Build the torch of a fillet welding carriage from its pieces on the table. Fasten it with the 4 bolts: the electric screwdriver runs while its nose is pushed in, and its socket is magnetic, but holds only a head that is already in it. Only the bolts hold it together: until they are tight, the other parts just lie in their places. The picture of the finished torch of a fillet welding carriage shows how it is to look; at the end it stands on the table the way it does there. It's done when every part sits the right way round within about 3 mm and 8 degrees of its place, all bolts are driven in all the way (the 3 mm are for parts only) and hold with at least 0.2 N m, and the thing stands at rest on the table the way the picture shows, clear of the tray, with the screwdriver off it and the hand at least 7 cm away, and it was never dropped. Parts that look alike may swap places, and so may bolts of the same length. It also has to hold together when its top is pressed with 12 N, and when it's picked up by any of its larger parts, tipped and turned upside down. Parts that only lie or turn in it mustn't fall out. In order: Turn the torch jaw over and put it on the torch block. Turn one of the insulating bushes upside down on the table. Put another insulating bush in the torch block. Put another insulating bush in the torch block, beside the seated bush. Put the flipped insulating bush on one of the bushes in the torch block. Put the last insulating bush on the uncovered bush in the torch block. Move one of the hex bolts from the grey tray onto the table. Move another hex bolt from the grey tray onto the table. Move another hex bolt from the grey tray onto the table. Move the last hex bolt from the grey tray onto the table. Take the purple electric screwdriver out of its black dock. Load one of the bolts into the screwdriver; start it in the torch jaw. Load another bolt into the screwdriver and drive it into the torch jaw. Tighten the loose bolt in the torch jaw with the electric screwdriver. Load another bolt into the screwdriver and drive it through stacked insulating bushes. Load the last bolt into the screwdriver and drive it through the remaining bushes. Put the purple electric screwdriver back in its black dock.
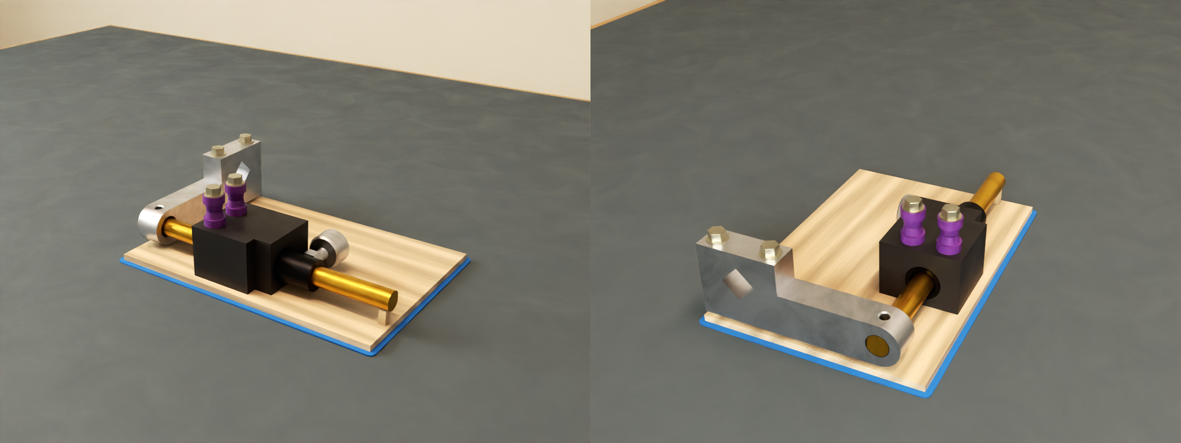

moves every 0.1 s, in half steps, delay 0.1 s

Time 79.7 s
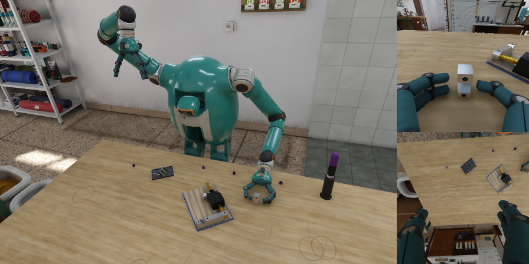C532 R420593521490596475592500462126t500425646i512574647m488574647e382564589 L545722454464530412407501538043t500531630i512470630m488470630e593688573

L502446504t500498500i500501500m500501500
L503426503
L502412504t500496498i500503499m500503499
L502408504502500499500t500494498i500505499m500505499
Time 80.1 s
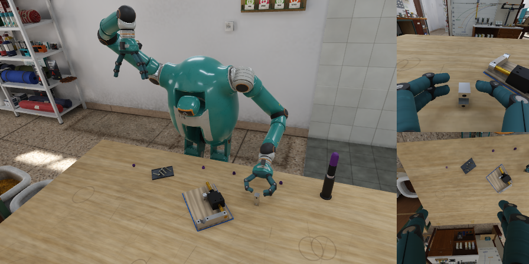C532 R420593521490596475592500462126t500425646i512574647m488574647e382564589 L546709454465531412407502538041t500529630i512471630m488471630e597686574

L500412506506500498500t500501500i500501500m500501500e536468483
L500428504517500493500t500502501i500499501
L499448503528500489500
L498468501541500483500
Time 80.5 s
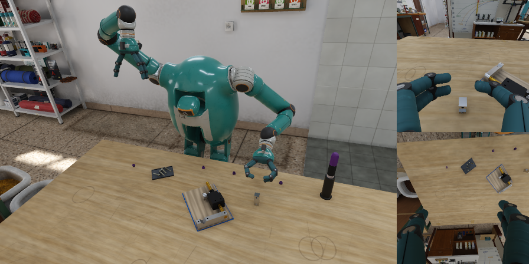C532 R420593521490596475592500462126t500425646i512574647m488574647e382564589 L546691456467543416407502538039t500529629i512472631m488473630e607676566

L497484499552500479500
L497494499557500476500
L499498498559498475500e515416359
L498496496561498475500
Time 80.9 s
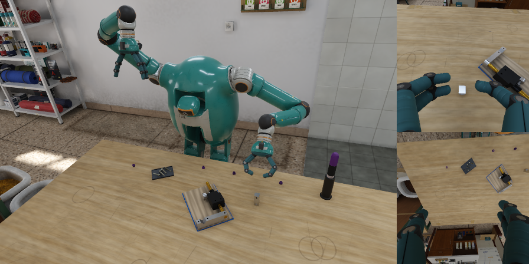C532 R420593520490596476592500462126t500425646i512574647m488574647e382564589 L546690456477578441408502538039t500529629i512472631m488472630e614660538

L498496496562498477500
L500496496562498477500
L500498496562500477500
L496498495560500477500e439466400
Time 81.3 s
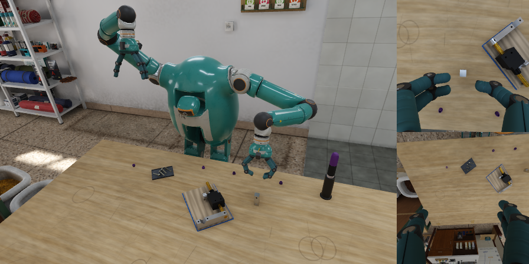C532 R420593521490596475592500462126t500425646i512574647m488574647e382564589 L546689456492597477407501537039t500529629i512472631m488472630e610649517

L496498495560500477500e433460406
L498498494559500475500e428462415
L495500493559500475500e422470422
L494508496554500480500e422476433
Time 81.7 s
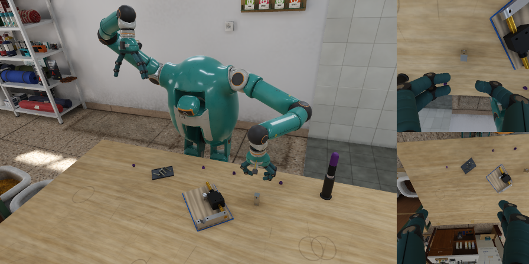C532 R420593521490596475592500462126t500425646i512574647m488574647e383564590 L546689456510597523407500538039t500529629i512472631m488472630e596641497

L496512495547500483500e432470446
L498516496537500485500e439468456
L502532499525500487500e451490471
L502546499517500493500e463506483
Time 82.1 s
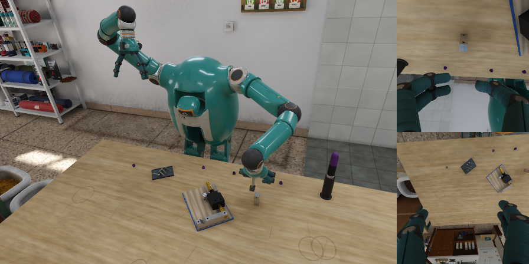C532 R420593521490596475592500462126t500425646i512574647m488574647e382564589 L546693456522581555407500537039t500529629i512472631m488472630e578635483

L502560499e474510489
L500562500e482506492
L498556501
L498544501
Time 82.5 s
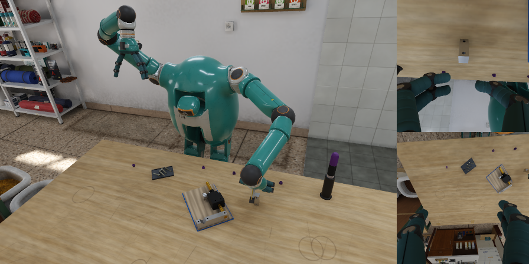C532 R420593521490596475592500462126t500425646i512574647m488574647e383564589 L546706456523578558407500537039t500529629i512472631m488472630e573637481

L500532500e492510497
L501518497
hold
hold
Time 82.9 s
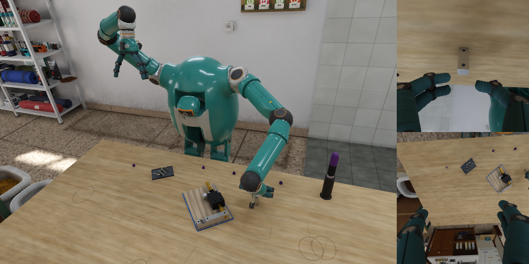C532 R420593520490596476592500462126t500425646i512574647m488574647e382564589 L546710456523578558407500537039t500529629i512472631m488472630e571639481

hold
hold
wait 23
L500502500
L500504500
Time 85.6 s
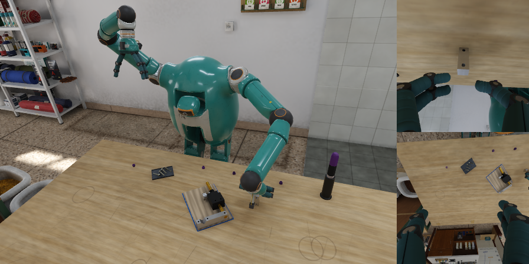C532 R420593521490596475592500462126t500425646i512574647m488574647e382564589 L546710456523579557407500537039t500529629i512472631m488472630e572639481

L501508502
L501514502
L500520500499500498500
L500526500
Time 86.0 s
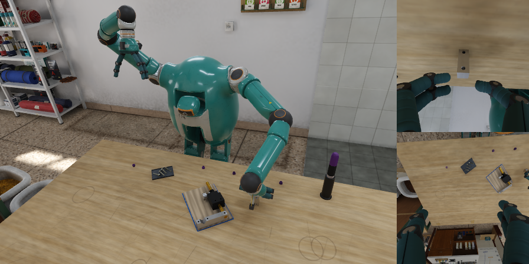C532 R420593521490596475592500462126t500425646i512574647m488574647e382564589 L546713456523579557407500537039t500529629i512472631m488472630e571640481

L500528500
L500526500
L498520501
L501514502
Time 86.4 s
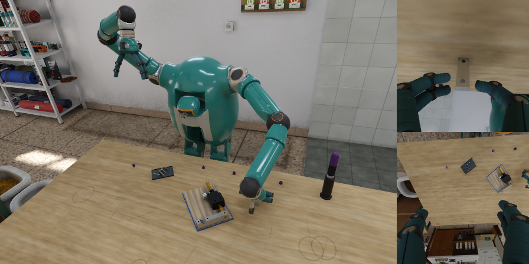C532 R420593520490596475592500462126t500425646i512574647m488574647e382564589 L546719456523579557407500537039t500529629i512472631m488472630e569644481

L500510500
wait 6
Lt500499500i500501500
Lt500494500i500505500m500505500
hold
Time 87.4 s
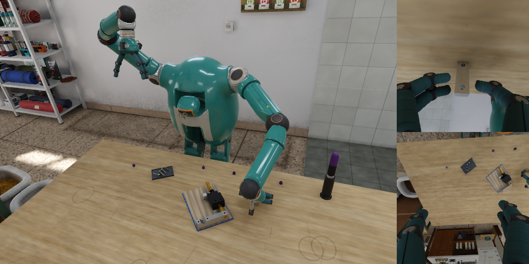C532 R420593521490596475592500462126t500425646i512574647m488574647e382564589 L546720456523579557407500537039t500528629i512472631m488473630e568644481

Lt500496500i500505500
Lt500498500i500505500m500505500
Li500505500m500505500
Lt500498500i500505500
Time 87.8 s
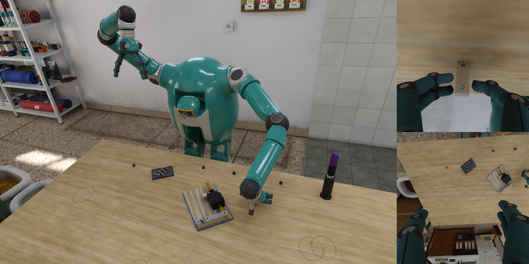C532 R420593521490596475592500462126t500425646i512574647m488574647e382564589 L546720456523579557407500537028t500523629i512478631m488478630e568644481

Lt500497500i500505500m500505500
Lt500496500i500505500m500505500
Lt500496500i500505500
Lt500496500i500501500m500505500
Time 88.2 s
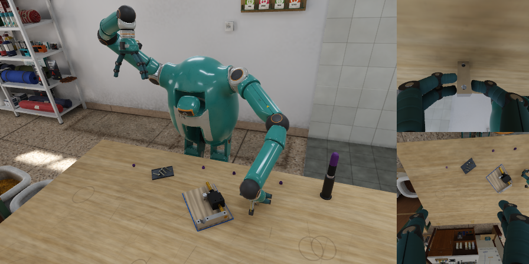C532 R420593521490596475592500462126t500425646i512574647m488574647e382564589 L546720456523579557407500537019t500520630i512484631m488484630e568644481

Lt500500499i500501499m500501500
Lt500498498i500503498m500502499
Lt500496497i500505497m500503498
Lt500494497i500506498m500504498
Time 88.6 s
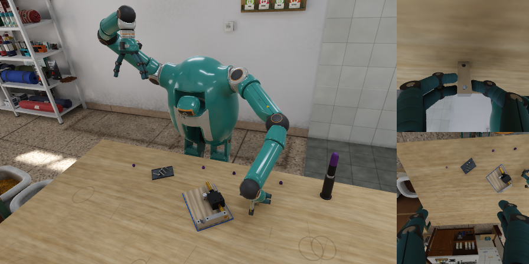C532 R420593521490596475592500462126t500425646i512574647m488574647e382564589 L546720456523579557407500537018t500520630i512484631m488485631e568644481

Lt500493497i500506498m500505498
hold
Lm500505498
hold
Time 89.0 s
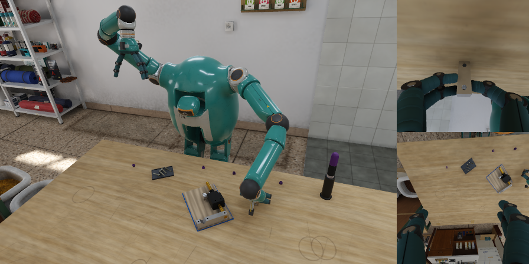C532 R420593521490596475592500462126t500425646i512574647m488574647e382564589 L546720456523579557407500537016t500519629i512485631m488486630e568644481

hold
hold
hold
hold
hold
hold
Lm500506497
hold
hold
hold
hold
hold
hold
Li500506497
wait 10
Lt500494498
hold
hold
